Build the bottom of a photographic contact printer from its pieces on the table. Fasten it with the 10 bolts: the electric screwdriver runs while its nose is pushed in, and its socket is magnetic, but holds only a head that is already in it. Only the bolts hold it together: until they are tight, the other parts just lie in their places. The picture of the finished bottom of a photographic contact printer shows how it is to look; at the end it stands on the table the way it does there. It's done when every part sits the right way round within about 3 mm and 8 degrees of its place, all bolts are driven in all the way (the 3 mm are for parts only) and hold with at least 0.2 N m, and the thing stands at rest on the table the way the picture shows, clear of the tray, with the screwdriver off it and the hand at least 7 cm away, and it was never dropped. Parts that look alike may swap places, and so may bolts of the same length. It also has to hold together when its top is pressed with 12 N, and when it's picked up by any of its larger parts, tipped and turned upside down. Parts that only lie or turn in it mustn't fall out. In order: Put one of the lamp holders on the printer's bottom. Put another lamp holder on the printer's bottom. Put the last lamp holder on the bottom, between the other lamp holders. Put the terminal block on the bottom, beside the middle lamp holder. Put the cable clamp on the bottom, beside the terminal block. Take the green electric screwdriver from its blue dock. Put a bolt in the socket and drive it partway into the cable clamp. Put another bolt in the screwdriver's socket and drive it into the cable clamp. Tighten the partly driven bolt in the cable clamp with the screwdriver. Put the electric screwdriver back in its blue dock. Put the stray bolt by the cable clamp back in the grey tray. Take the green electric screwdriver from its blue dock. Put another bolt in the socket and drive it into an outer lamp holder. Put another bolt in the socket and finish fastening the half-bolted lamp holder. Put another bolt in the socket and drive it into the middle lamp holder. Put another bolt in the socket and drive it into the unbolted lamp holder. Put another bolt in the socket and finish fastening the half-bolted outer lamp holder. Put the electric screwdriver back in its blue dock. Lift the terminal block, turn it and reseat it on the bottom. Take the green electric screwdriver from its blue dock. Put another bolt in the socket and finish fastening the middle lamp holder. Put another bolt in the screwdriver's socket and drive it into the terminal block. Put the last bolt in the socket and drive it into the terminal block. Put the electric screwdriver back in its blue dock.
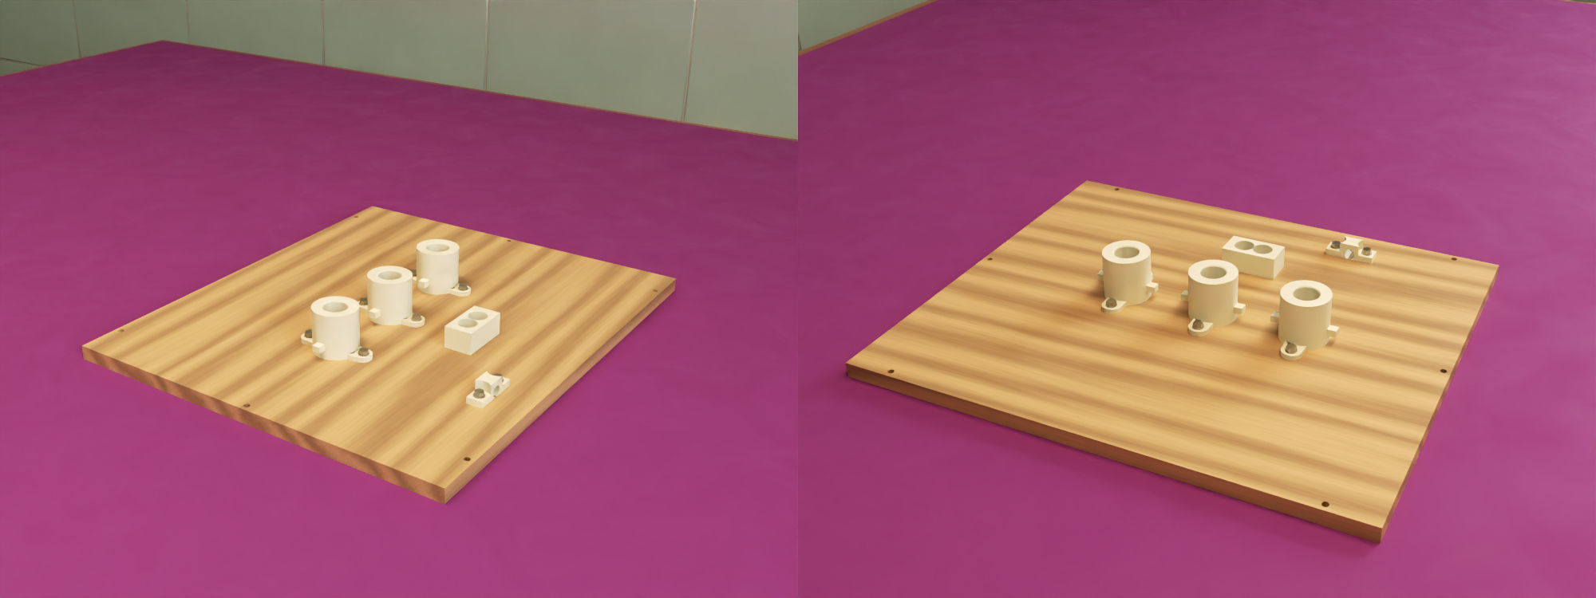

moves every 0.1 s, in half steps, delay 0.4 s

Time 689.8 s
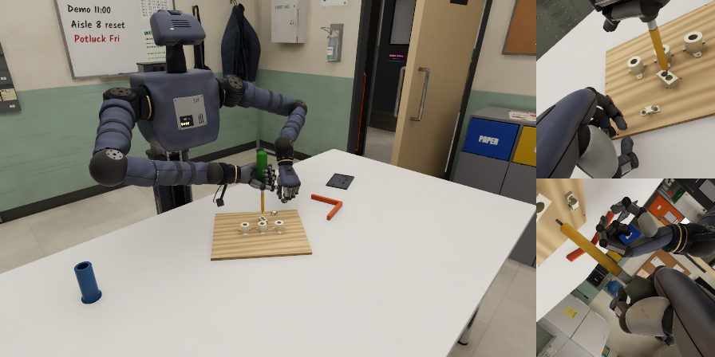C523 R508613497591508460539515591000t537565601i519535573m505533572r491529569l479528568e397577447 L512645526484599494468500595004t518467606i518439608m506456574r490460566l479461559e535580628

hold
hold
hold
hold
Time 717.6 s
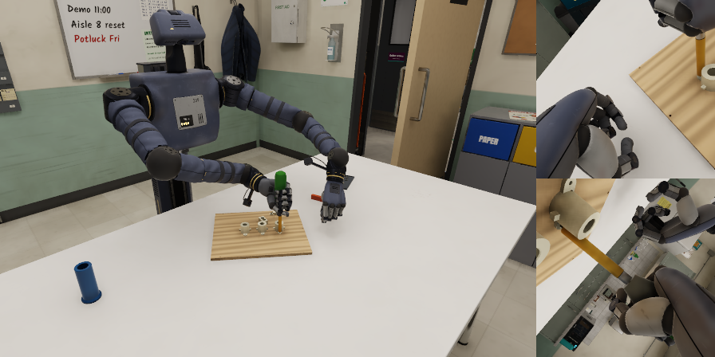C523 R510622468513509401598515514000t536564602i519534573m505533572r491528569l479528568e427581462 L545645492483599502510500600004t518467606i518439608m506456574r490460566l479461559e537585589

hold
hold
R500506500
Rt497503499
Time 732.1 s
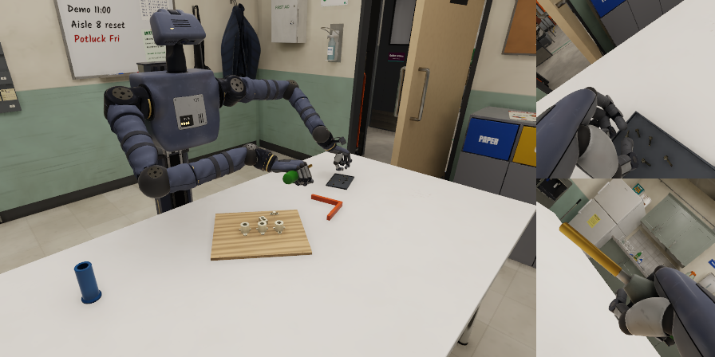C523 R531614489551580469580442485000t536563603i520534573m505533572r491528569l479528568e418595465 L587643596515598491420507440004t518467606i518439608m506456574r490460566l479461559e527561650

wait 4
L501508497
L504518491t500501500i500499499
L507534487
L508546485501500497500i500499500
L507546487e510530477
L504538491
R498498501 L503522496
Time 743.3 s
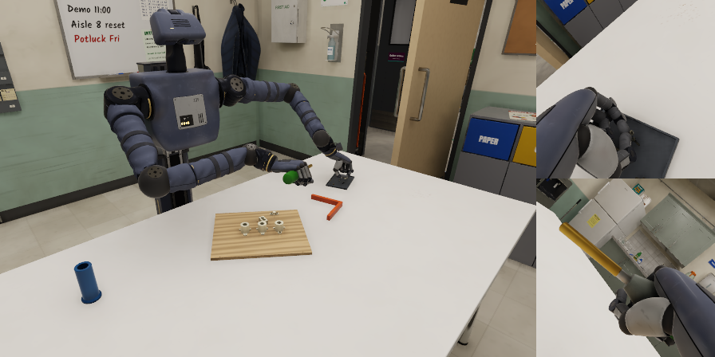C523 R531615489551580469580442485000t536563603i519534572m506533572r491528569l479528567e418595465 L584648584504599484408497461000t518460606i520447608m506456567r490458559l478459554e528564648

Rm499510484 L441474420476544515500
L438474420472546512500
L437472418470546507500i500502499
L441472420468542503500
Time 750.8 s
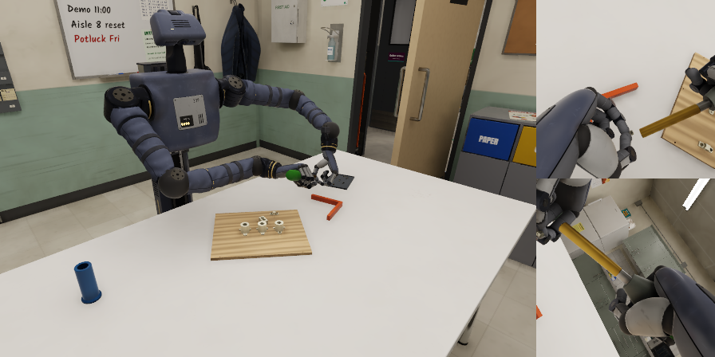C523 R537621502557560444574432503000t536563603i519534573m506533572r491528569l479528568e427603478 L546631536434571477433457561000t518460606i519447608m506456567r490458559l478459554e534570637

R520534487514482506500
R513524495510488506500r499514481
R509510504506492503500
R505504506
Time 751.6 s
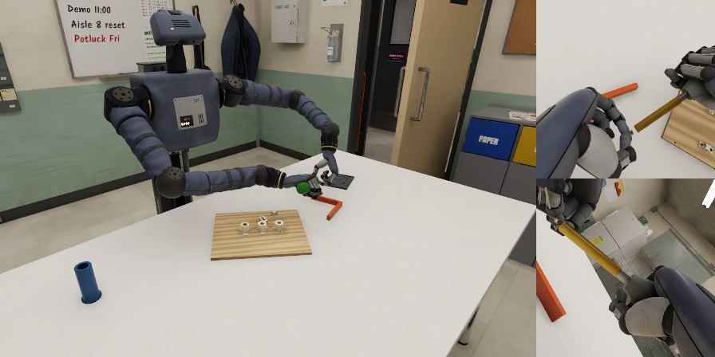C523 R543631500561569460576436507000t536563603i519534573m506533572r491528569l479528568e426601476 L546631536434571477433457561000t518460606i519447608m506456567r490458559l478459554e534570637

hold
hold
hold
hold
hold
Rr498514482
hold
Ri503511483
hold
hold
Ri502511483
hold
Rm499509484
R499496503
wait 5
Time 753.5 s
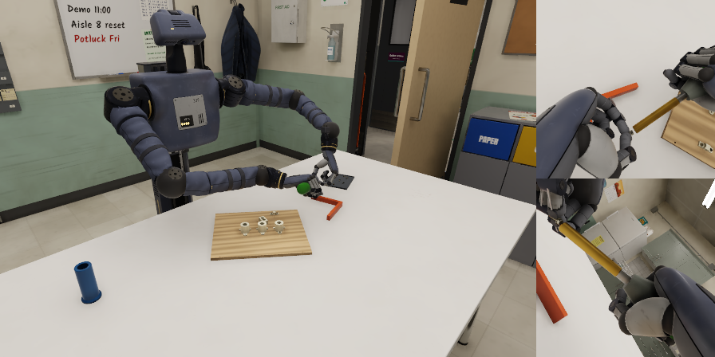C523 R543631500561569461576436507000t536563603i520534573m505533572r491528569l479528568e426601476 L546631536434571477433457561000t518460606i519447608m506456567r490458559l478459554e534570637

hold
Rm500509483
hold
hold
hold
Rm500510484
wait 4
R498498501
R498498505
R499500507r499514481
R500500509i502511483
R501500506
R500498504
hold
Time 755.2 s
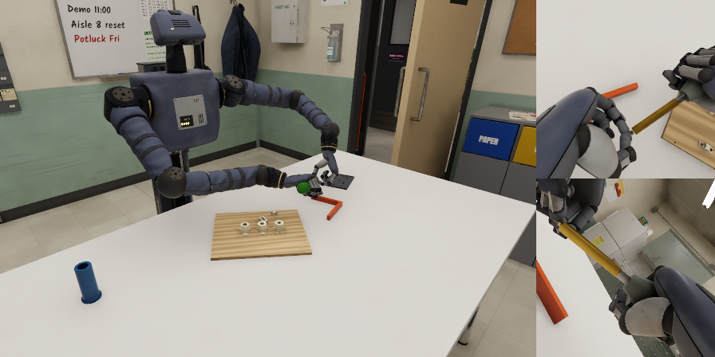C523 R543631501561569461576436507000t536563603i520534573m505533572r491528569l479528568e426601476 L546631536434571477433457561000t518460606i519447608m506456567r490458559l478459554e534570637

L500500500i500502500
L500502504
L503504510
L506504515
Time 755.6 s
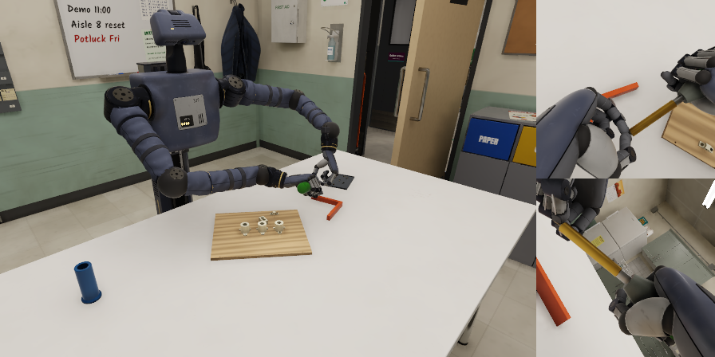C523 R544631502561569461576436506000t536563603i520534573m505533572r492528569l479528568e427602477 L546631537434571477433457561000t518460606i519447608m506456567r490458559l478459554e534570637

L507506519
L507506517
L505504513t500498500i501503498
L502502508
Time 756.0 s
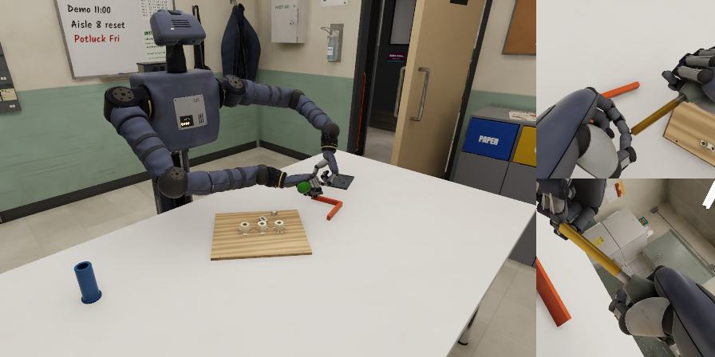C523 R544631502561569460576436507000t536563603i520534573m505533572r492528569l479528568e427602477 L546632538434571477433458561000t518460606i519447608m506456567r490458559l478459554e533570637

R498500501500500500500 L497498495
hold
Rr498514482
R500496500
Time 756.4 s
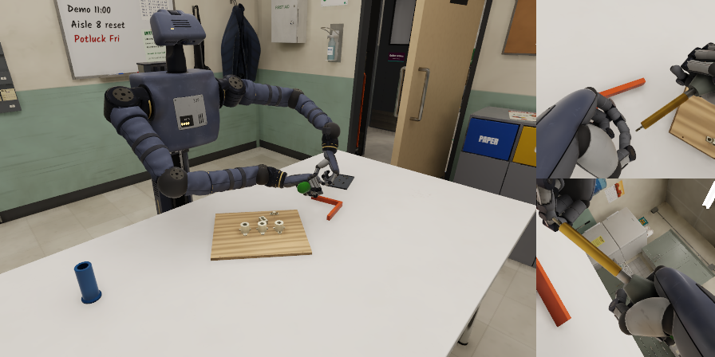C523 R544631502561569461576436507000t536563603i520534573m505533572r492528569l479528568e427602477 L548633541434571477433457561000t518459606i519448608m506456567r490458559l478459554e533569639

hold
hold
hold
hold
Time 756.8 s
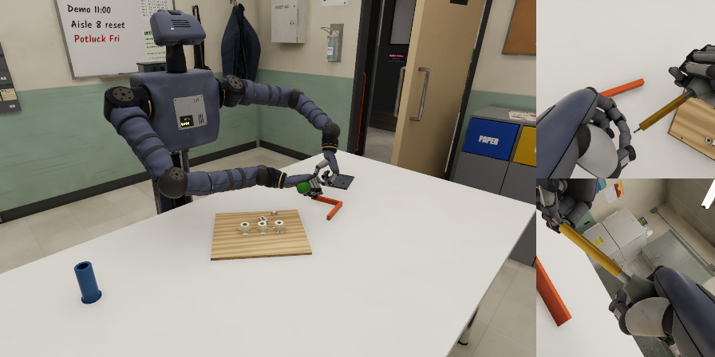C523 R544631502561568460576435507000t536563603i520534573m505533572r491528569l479528568e427602477 L547633540434571477433457561000t518458606i520448608m506456567r490458559l478459554e533569639

hold
hold
hold
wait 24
Ri501511483
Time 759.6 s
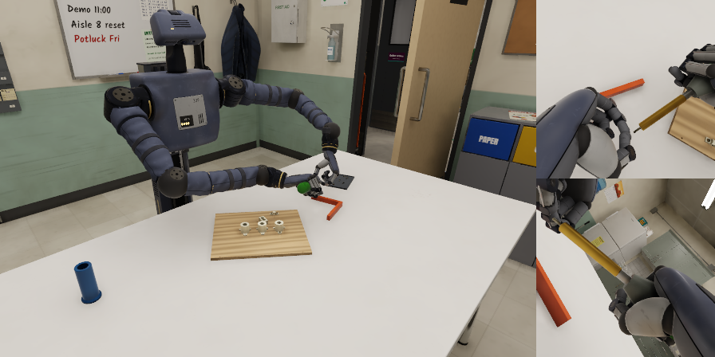C523 R544631502561568460576435507000t536563603i519535573m505533572r491528569l479528568e427602477 L547633540434571477433457561000t518458606i520448608m506456567r490458559l478459554e533569639

Rr499514481
Rm500510485
Ri502511483
hold
hold
hold
hold
Rm500510484
Rr498514481
hold
Rl499513479
hold
Ri502511483
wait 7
Ri503511483
hold
hold
Rl498513478
hold
hold
Ri502511483
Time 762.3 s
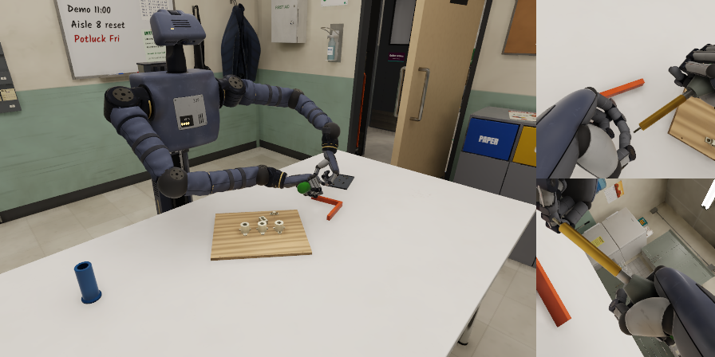C523 R544631502561568460576435507000t536563603i520535573m506533572r491528569l479528568e427602477 L547633540434571477433457561000t518458606i520448608m506456567r490458559l478459554e533569639

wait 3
Rr499514482
hold
R495496496498500501500 L499500503r500500501
R492492488496500502500l499513478 L501500506t500501500i500500499m500500503r500501503l500500502
R484486477488498504500 L498504505498502496500t499505501i499495500m500500506r500501505l501502503
R474476466477496508500 L491508500497502490500t499506501i499494500m500500506r500500504l500501502
R465466459465494511500 L479516490496504484500t500506500i499494500m500500502r500500502l500500502
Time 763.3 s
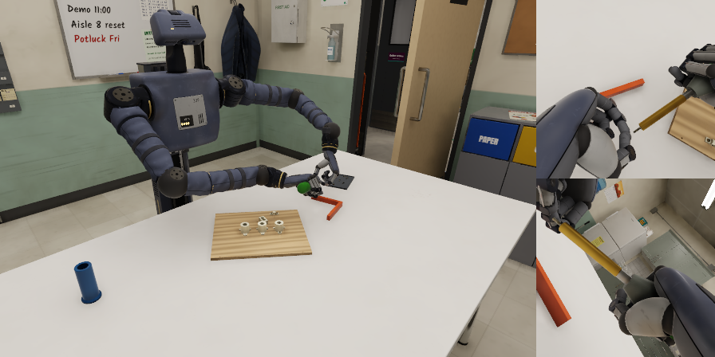C523 R544631502561568460576435507000t536563603i520534573m506533572r492528569l479528568e427602477 L547633540434571477433457561000t518458606i520448608m506456567r490458559l478459554e533569639

R458456454454494515500r498514482e485438440 L467520476493508474500t500504500i499496500m500500502r500500502l500500502
R455452456444492518500 L456524462490510467500
R453454461439492521500 L445528450489510461500
R453462470439492521500 L441528447490510463500r500501501l501500501
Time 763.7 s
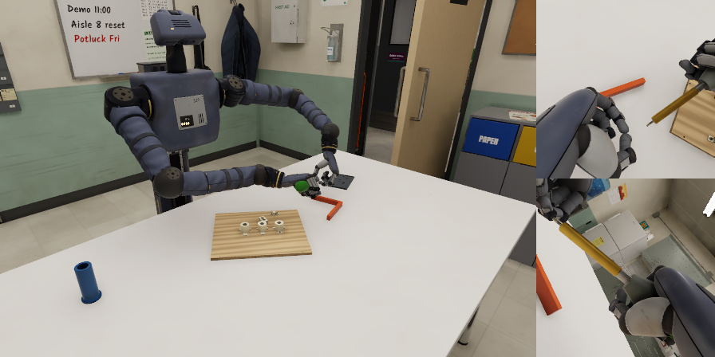C523 R541628498561566455577438514000t536563603i520534573m506533572r492528569l479528568e425600473 L547634541436573476432460562000t517462606i519444608m506457572r490459564l479461557e532569640

R455466478439492521500e496432466 L448524452490510467500
R456472485439492521500 L461518464491508473500
R458478488439492521500 L474512475493506481500
R462490493444492518500 L485508488496504488500
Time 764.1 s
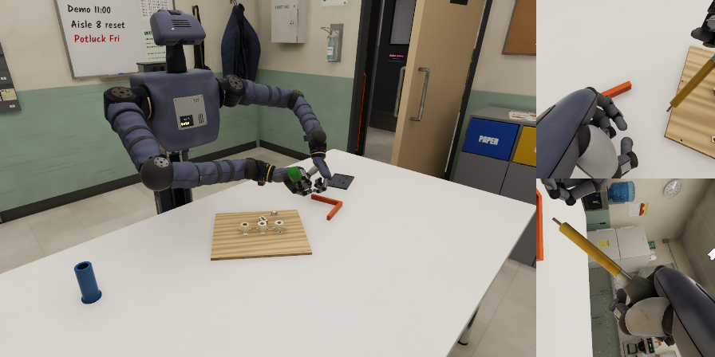C523 R531619488557551435582458539000t536563603i520534573m506533572r491528569l479528568e421587461 L539640533452584475430480568003t517466606i518440608m506457574r490459565l478461559e532572638

R467500497454494515500e503466494
R476512497468496512500 L499500498499500498500
R486518498481498507500
R493524499491500505500
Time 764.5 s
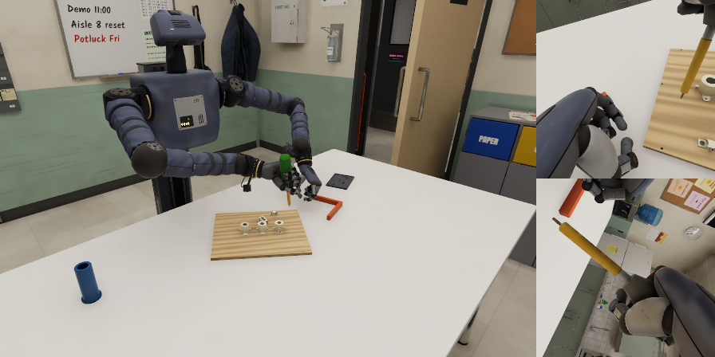C523 R522612483556525421582492556000t536563603i520534573m506533572r491528569l479528568e420575455 L531644525467590472432498573003t517466606i518440608m506457574r490460566l479461559e532579634

R496526500
R498522501
R500514500
hold
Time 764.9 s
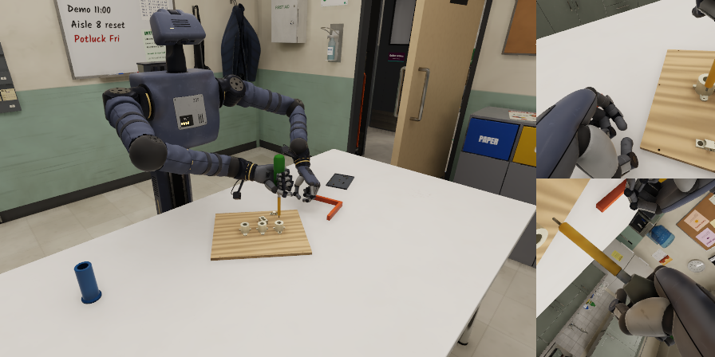C523 R517614483558508419580514559000t536563603i520534573m506533572r491528569l479528568e420571454 L530645524469591472433500574003t517466606i518440608m506457574r490460566l479461559e532580634

R500500500
hold
hold
Rr498514481
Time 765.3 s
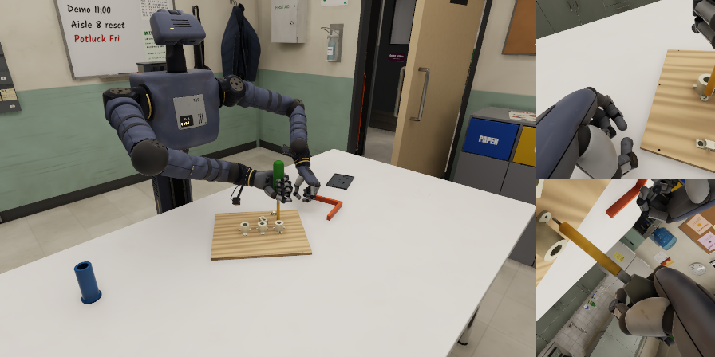C523 R516618482558507419580516558000t536563603i520534573m506533572r491528569l479528568e420574455 L530645524469591472432500574003t517466606i518440608m506457574r490460566l479461559e532580634

Ri501511482
hold
hold
Rm500509483
Ri502511483
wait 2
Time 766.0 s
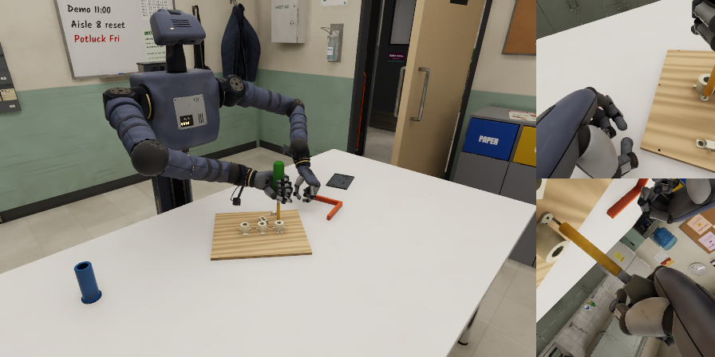C523 R516619482558507419580516558000t536563603i519534572m506533572r491528569l479528568e420574455 L530645524469591472432500574003t517466606i518440608m506457574r490460566l479461559e532580634

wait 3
Ri502511483
Rm499510484
Rr499514482
hold
R500500496m500510484
R500504491503500501500
hold
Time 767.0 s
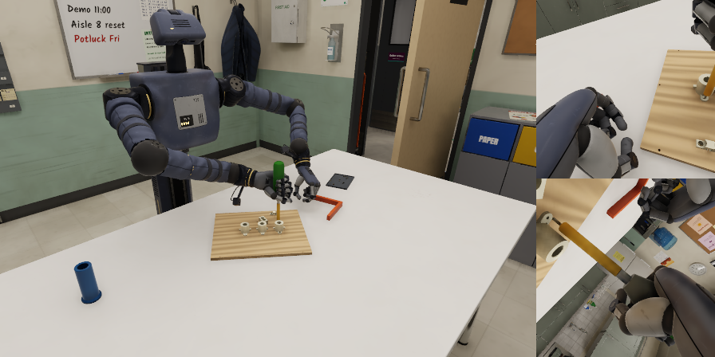C523 R516619482558507419580515558000t536563603i519534572m505533572r491528569l479528568e420574455 L530645524469591472432500574003t517466606i518440608m506457574r490460566l479461559e532580634

R499502498
R500500500
R500500500
R500500500i503511483e504492500
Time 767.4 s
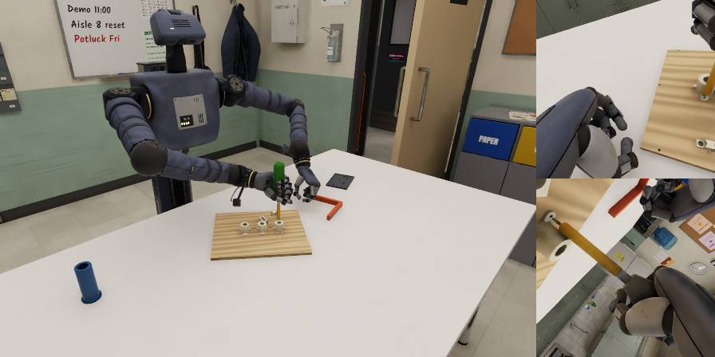C523 R516619481558508419580515558000t536563603i519534572m505533572r491528569l479528568e420574455 L530645524469591472432500574003t517466606i518440608m506457574r490460566l479461559e532580634

Rl498513479
R500500500
Ri502511483
R498500501
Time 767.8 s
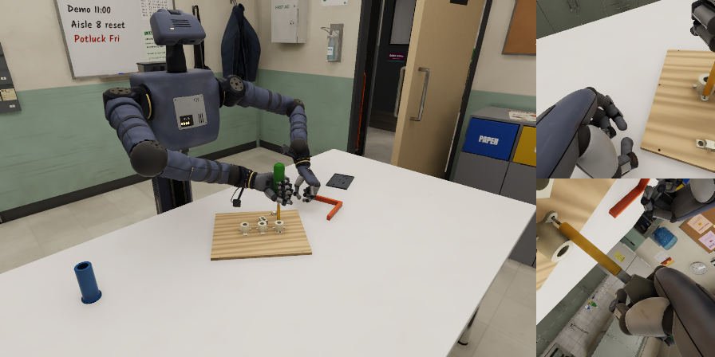C523 R516620481558508419580515558000t536563603i519534572m505533572r492528569l479528568e420575455 L530645524469591472432500574003t517466606i518440608m506457574r490460566l479461559e532580634

R498500501
Rr498514482l499513478
hold
hold
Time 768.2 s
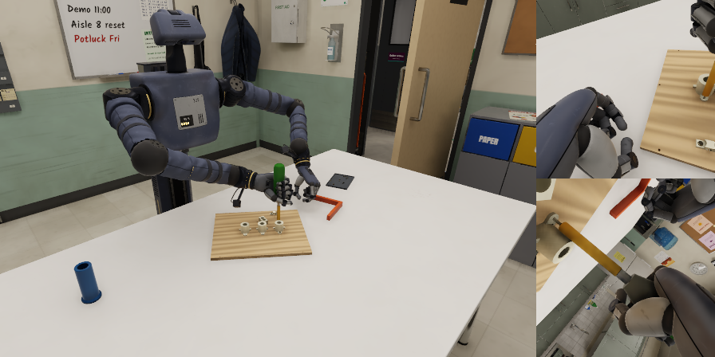C523 R517620481558508419580515558000t536563603i520534572m505533572r492528569l479528568e420574455 L530645524469591472432500574003t517466606i518440608m506457574r490460566l479461559e532580634

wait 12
R500500500
hold
R500500500
R500500500
Rm500510485
R498500501
